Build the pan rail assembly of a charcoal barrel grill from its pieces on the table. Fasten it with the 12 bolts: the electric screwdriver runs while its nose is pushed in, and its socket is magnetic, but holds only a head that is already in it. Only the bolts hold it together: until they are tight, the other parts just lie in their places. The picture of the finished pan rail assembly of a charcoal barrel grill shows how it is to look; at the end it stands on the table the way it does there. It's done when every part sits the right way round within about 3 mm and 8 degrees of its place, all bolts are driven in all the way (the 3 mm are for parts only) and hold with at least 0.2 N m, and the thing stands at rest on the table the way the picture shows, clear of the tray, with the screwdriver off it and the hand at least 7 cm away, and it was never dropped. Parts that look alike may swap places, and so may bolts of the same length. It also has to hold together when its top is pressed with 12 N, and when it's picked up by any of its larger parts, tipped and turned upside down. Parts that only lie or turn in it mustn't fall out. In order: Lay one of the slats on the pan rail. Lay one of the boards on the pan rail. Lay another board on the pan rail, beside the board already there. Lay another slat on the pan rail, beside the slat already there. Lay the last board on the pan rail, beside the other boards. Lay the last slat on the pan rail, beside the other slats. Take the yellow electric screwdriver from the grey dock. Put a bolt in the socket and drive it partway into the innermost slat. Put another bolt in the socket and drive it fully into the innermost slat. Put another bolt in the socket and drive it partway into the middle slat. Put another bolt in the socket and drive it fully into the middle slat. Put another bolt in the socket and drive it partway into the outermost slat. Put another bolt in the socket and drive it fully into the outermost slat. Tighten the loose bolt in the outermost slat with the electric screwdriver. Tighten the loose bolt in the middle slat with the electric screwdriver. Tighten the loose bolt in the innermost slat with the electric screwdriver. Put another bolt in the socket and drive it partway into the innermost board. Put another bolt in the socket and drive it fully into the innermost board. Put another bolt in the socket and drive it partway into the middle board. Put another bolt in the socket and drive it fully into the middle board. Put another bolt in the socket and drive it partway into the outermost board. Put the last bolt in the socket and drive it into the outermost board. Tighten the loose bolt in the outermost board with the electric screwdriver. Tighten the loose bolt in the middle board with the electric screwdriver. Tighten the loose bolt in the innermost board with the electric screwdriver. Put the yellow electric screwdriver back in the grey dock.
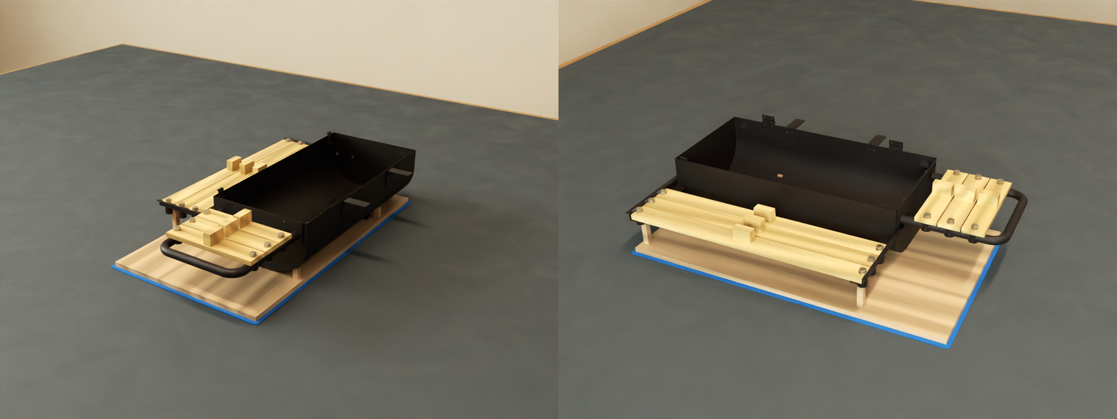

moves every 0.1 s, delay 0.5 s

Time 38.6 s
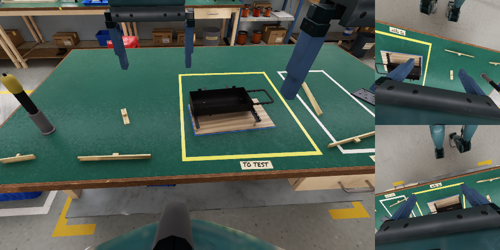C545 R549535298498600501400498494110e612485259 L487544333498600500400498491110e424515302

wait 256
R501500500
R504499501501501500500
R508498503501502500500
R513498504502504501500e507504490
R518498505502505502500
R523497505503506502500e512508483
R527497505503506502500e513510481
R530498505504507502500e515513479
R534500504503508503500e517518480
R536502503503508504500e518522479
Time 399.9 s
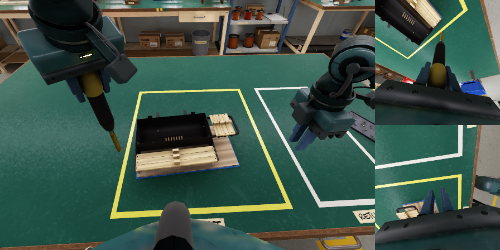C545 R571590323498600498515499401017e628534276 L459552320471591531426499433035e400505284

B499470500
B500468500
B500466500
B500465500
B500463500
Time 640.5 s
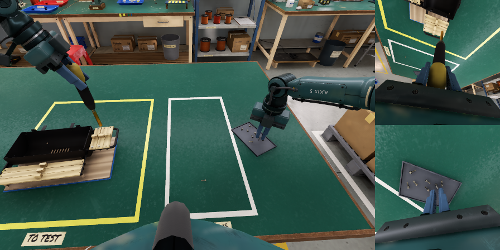C545 R570630364498600495589499454008e603545305 L429573361542590512473500596035e391547286

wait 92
L499499501
L499500503
L500500505
L500501505
L500502505
L500502504
L500502502
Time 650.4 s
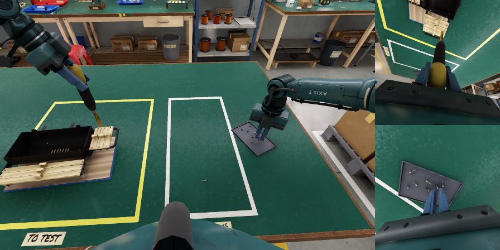C545 R570630364498600495589500454008e603545305 L429573361542590512473500596035e391547286

L499501501
L499501500
L500501500
L500502500
hold
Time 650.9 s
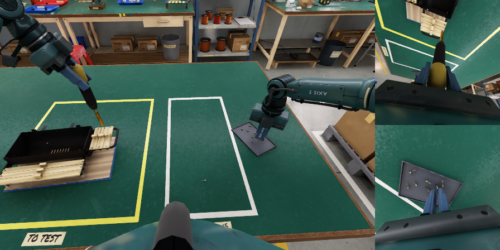C545 R570630364498600495589500454008e603545305 L429574364542590512473500596035e393547288

L500500500
hold
L500500499
hold
L499501500
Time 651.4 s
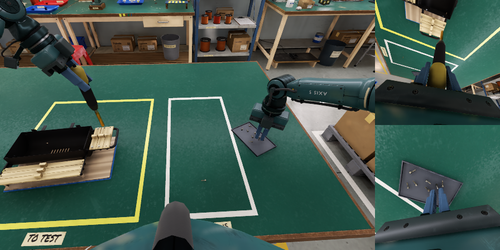C545 R570630364498600495589500454008e603545305 L429576364542590512473499596035e393548288

L499501501
L499502501
L500502500
hold
L500501500
hold
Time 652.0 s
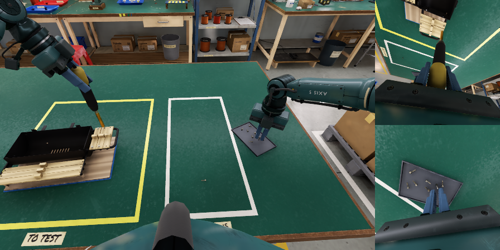C545 R570630364498600495589500454008e603545305 L428576364542590512473499596035e393548287

hold
hold
hold
hold
hold
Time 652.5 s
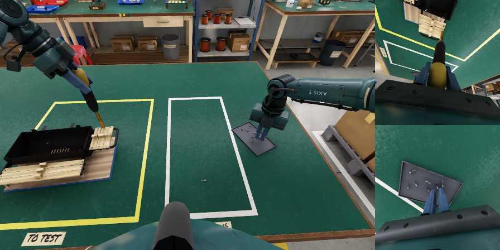C545 R570630364498600495589500454008e603545305 L428578365542590512473500596035e393549287

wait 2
L500498499
L500495500
L500493500
L500492500
L500493500
L500492500
L500493500
L500493500
L500495500
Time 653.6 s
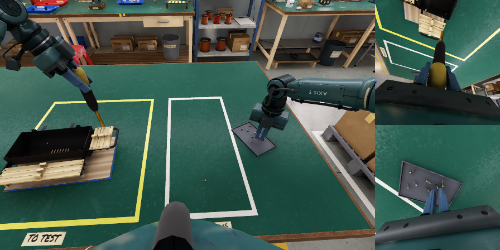C545 R570630364498600495589500454008e603545305 L428577365542590512473499596035e393548288

hold
hold
hold
hold
hold
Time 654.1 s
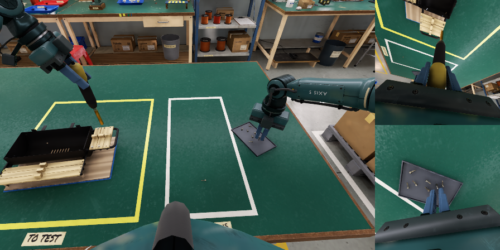C545 R570630364498600495589500454008e603545305 L428573365542590512473500596035e394547288

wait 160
R501496500 L500494500
R501488500 L500486500
R496480497500502500503 L500476499
R487475491500505500500 L501469499
R476479483500508500500 L501465499
R467489477500512500500 L500464500
R461497473500514500500 L501466497500498500500
R458499472500515500500 L502471492500493501500
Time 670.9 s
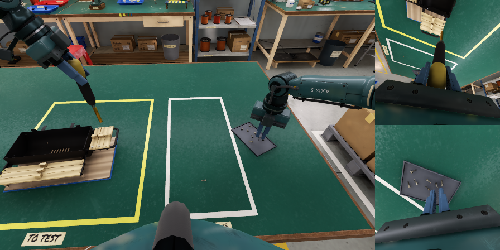C545 R570627364498600495589500454008e604544304 L428570365542590512473500596035e394546289

R458499471500515500500 L505479481499484502500e484494486
R458499471500514500500 L508489469499474502500
R459499471500514500500e484495510 L511496459498467502500
R460499471500515500500 L511499455499463502500
R460499470499515501500 L512500453499462501500
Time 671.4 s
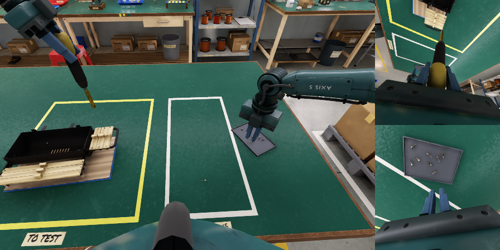C545 R555620353497600496578500438011e605539303 L429553364542590513471500596035e397538291

R459500470499515501500 L511500453500461500500
R459500471500515500500 L510499454502462499500
R461500472500514500500 L509498457503465498500
R468500475500511500500e476498510 L508499463503471498500e494492489
R478500482500508501500 L506501475502480499500
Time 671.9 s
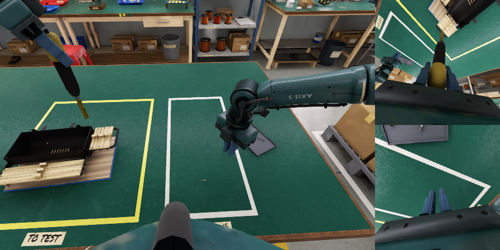C545 R534619337497600497559499420011e598537308 L434549345526592530427499568035e385538279

R487500491500505500500 L503502487501489499500
L501501495
hold
hold
R500500500
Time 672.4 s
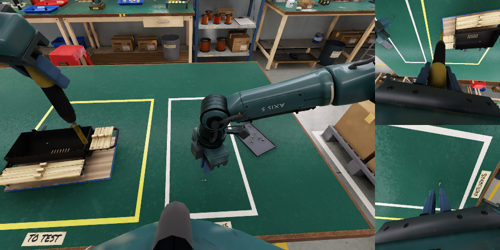C545 R515620323496600497539499408011e586537314 L439549323506590544401499515035e378537269

hold
hold
hold
hold
L500500500
R500506500 L500505500
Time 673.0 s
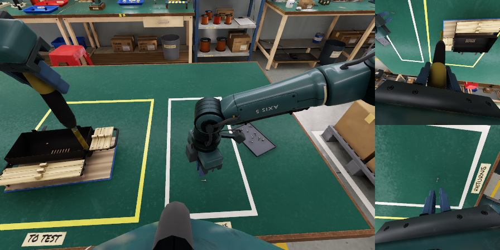C545 R513620321496600497536499407011e583537314 L440550321504590544400500509035e378536268

R500514500e501514500 L500514500e501513501
R500522499e502523499 L500521499e501522501
R500524500 L500523500e501525502
R500520500e501520499 L500519500e501520501
R500512500 L500512499
L500504499
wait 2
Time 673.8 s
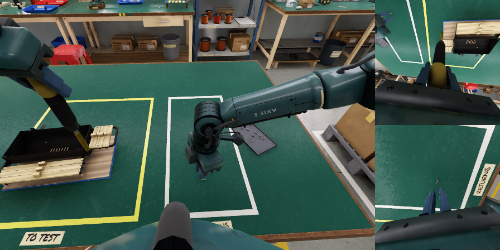C545 R513622321496600497537499407011e583539314 L440552321504590544400500509035e378538268

hold
hold
hold
hold
hold
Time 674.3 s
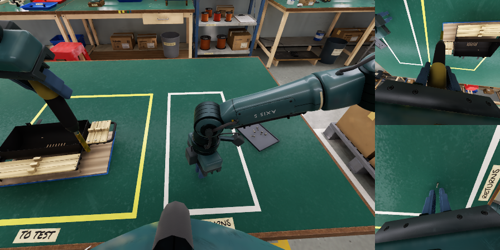C545 R513623321496600497537499407011e583540315 L440553321504590544400500509035e378538268

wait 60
R501501500500501501500
R501503500500502501500
R502505500500502500500
R502505501499502500500
R502504501499502500500
R501504501500502500500
R501504500
R500503500
R501503500
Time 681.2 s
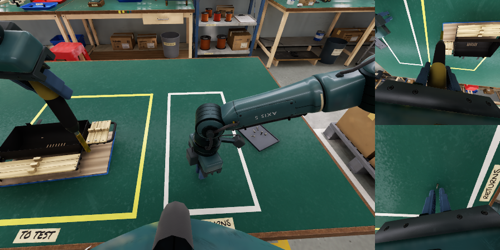C545 R513624321496600497535499406011e583541314 L440553321504590544400500509035e378538268

hold
R501503499
R500503500
R500503500
R500500500
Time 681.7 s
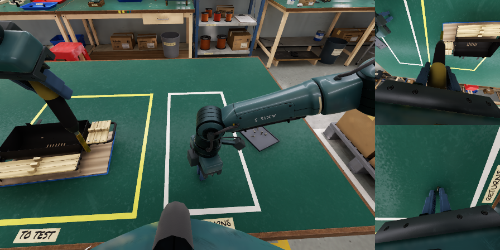C545 R514626322496600497532498405011e583542314 L440553321504590544400500509035e378538268

hold
hold
hold
hold
hold
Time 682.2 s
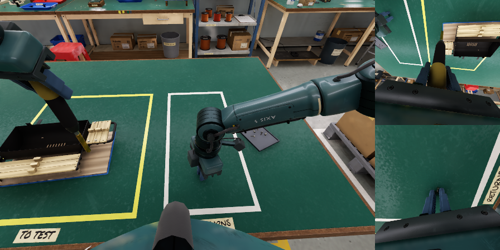C545 R514627322496600497532499405011e583542314 L440553321504590544400500509035e378539268

hold
hold
hold
R500500500500500500489
hold
hold
R500500499
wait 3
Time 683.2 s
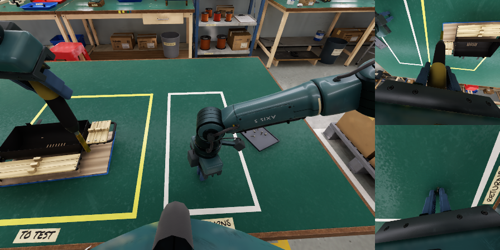C545 R514627322496600497532498405007e583542314 L440553321504590544400500509035e378538268

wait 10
R500494500 L503499500
R500485500500500501500 L507499500
R500481500501493505500 L513500500
R501483500503483509500 L518500501
R502488501504474514500 L524501501
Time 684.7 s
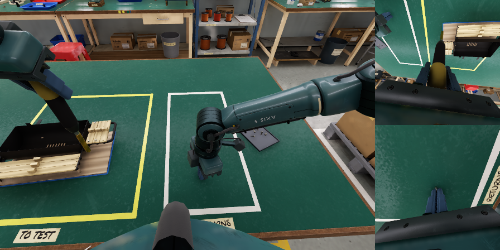C545 R514627321496600497532498405002e583542314 L440553321504590544400500509035e378538268

R503494501505469518500 L529502501e516494523
R503498500507466519500 L532502500e517487521
R503498501510466520500e534511479 L532502501
R503498500512467520500 L532502500
R503496501515468520500 L533501500e522486521
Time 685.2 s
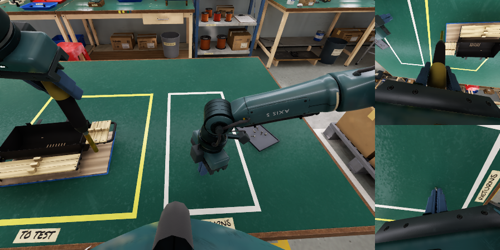C545 R514620322487599498547504412002e588540313 L446553322504590544400500509035e381538273

R503499500517468520500 L533504500
R503497501519469520500 L533502502e526488520
R504497501522472520500 L533501502
R504496501524473520500e519526473 L532501501
R504496501525475520500 L531502500500500500500
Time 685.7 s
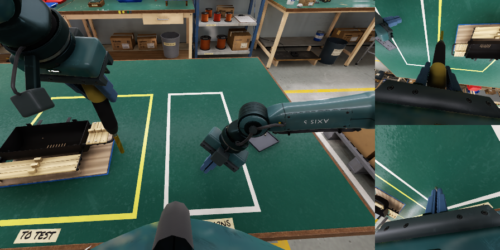C545 R516619323455589496580539455002e606544303 L462556322503590544400500509035e390534285

R504495501526477520500e512533472 L531502501
R505495500528479520500 L532502501
R505495500530481520500 L533502501e530492512
R505495500532483521500 L533502501e529483508
R504495500532485521500 L533501501
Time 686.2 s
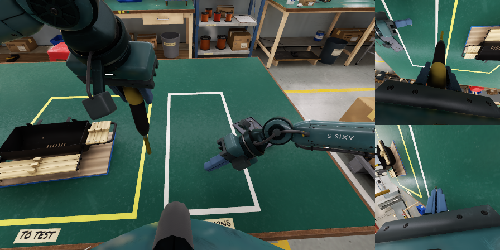C545 R517617323428569495567572516002e618554291 L479557323503590544400499508035e403529295

R505494500533487521500 L532501500
R506494500534490520500 L531502500e531495507
R507494500535492520500 L530502500
R506494500534494520500 L528501500500499500500
R502495500529496518500 L522505500
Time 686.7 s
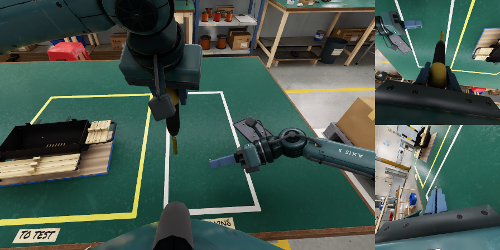C545 R519613324409540496526567570002e622569277 L496558324503590544400499508035e419524302

R496496500522498513500 L515508500
R489497499513499507500 L508509500
R484499499506499503500 L503508500
R487500499 L500505500
R493500499
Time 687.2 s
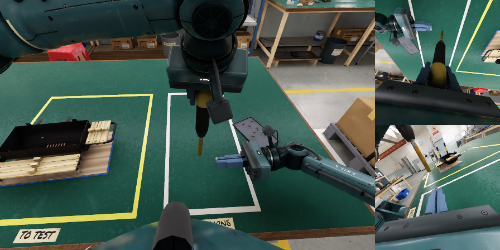C545 R523610324400507495497519598002e619583268 L512560325502590544400499507035e434521306

hold
hold
hold
hold
hold
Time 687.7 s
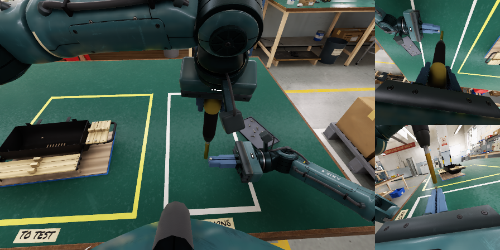C545 R518609323400498494494502600002e613590268 L515564325503590544400499507035e438523307

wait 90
R499500500
R497499500
R495499500
R494499499
R495499500
R496499500
R497498500
R498497499
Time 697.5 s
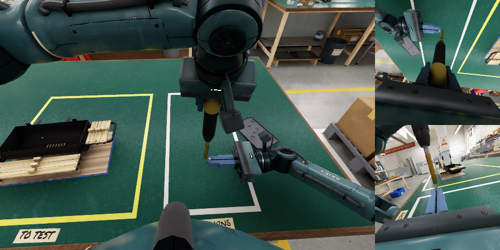C545 R517609323400498494494502600002e613590268 L514564325503590544400499507035e438524307

R499496499
R500496500
R500496500
R500500500
hold
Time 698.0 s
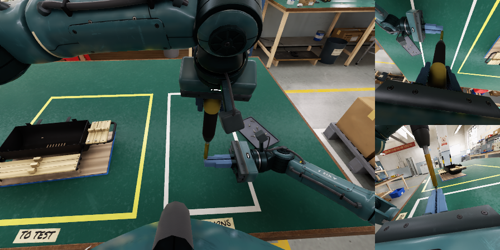C545 R515608323400498494494502600002e612591268 L514564325503590544400499507035e438524307

hold
hold
hold
hold
hold
